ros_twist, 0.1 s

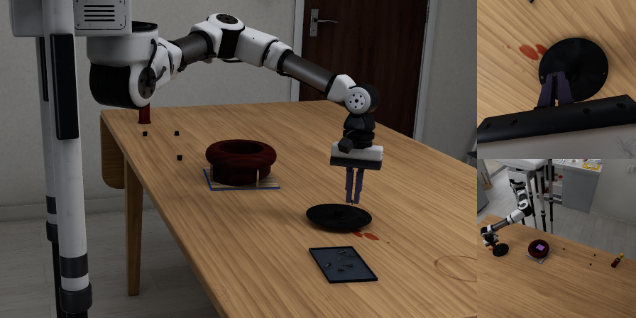R 750 -30 831, -5 -7 -100, -82 58 0, 6. Base. Camera 18 -1278 1347, 33 90 -29, 94 -33 3

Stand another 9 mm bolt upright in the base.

twist: {linear: {x: 0.070, y: 0.166, z: -0.041}, angular: {x: -0.47, y: 0.43, z: -0.24}}
gripper: {position: 0.006}
cmd_vel: {linear: {x: 0.000, y: 0.000}, angular: {z: 0.00}}
